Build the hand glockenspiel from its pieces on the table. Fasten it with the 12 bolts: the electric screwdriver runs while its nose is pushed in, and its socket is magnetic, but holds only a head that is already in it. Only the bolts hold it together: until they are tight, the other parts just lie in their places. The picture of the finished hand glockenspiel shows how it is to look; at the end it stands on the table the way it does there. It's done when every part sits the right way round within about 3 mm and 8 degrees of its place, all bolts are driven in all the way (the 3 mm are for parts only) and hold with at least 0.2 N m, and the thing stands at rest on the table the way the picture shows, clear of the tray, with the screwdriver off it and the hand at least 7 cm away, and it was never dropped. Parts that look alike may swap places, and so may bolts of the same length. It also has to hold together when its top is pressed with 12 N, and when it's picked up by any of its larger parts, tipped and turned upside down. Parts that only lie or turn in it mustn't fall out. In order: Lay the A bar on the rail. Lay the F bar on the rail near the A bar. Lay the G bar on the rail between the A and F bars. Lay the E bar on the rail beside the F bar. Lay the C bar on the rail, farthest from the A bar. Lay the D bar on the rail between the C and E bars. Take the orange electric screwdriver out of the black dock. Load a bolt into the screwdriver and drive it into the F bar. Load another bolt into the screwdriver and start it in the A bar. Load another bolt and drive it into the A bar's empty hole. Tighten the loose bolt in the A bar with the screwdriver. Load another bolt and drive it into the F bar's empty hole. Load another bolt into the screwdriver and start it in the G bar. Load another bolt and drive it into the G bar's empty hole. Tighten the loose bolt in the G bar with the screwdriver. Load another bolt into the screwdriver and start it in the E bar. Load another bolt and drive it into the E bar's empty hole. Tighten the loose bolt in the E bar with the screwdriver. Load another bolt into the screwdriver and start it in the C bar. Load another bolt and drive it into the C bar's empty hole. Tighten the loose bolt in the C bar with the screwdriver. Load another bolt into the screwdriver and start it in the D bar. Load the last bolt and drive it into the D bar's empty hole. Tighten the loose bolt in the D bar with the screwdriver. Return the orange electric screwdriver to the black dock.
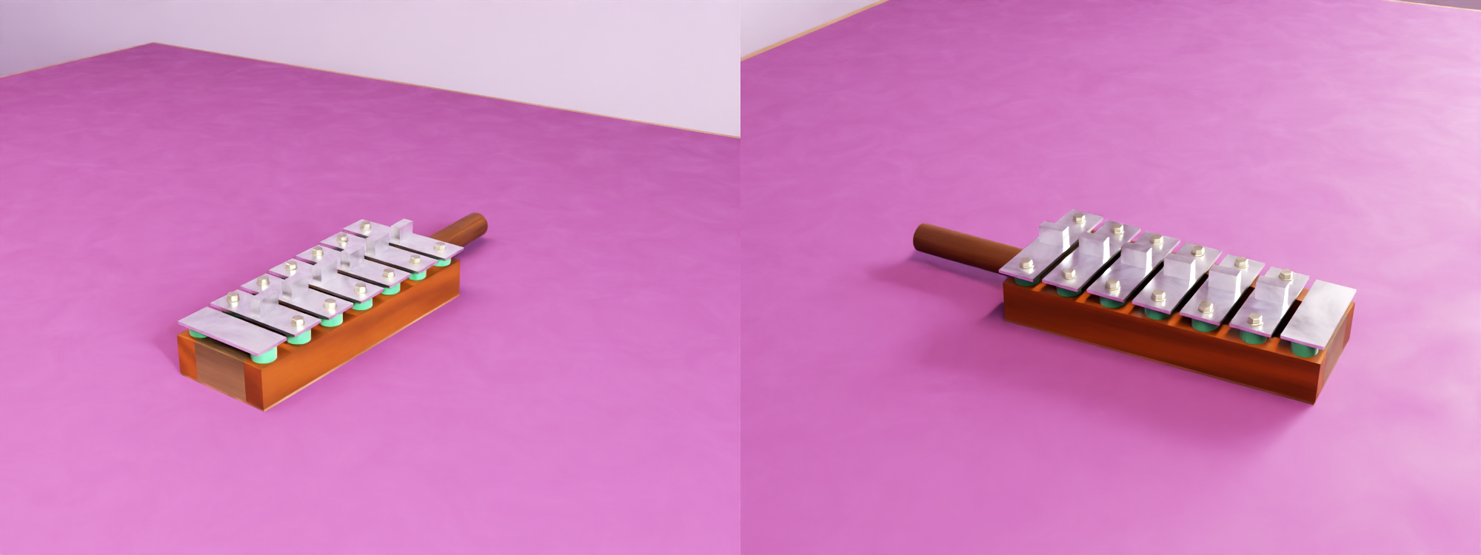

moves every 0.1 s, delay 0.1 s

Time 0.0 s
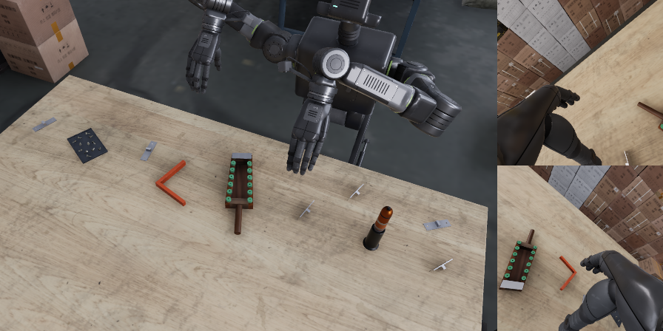C551 R475694492501600500461501408096t515488623i521606624m504606625r487607622l472604602e463674585 L535688414500600500539500592096t515512623i521394624m504394625r487393622l472396602e618671431

R501499501 L502499501
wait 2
R502498500
L501499500
hold
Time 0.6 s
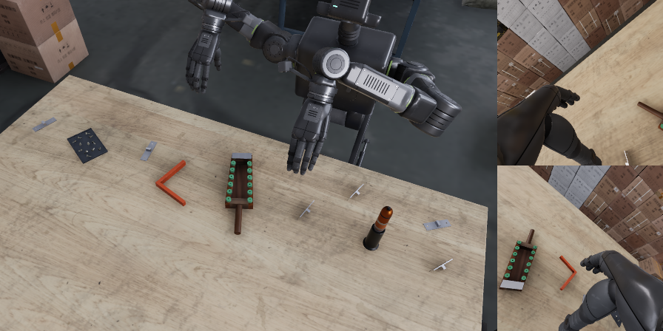C551 R475694492501600500461501408096t515488623i521606624m504606625r487607622l472604602e463674585 L535688414501600500539500592096t515512623i521394624m504394625r487393622l472396602e618671431

hold
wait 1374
L502498501
R502494501 L502493502e501493503
R502487502e502488504 L502485502e502484506
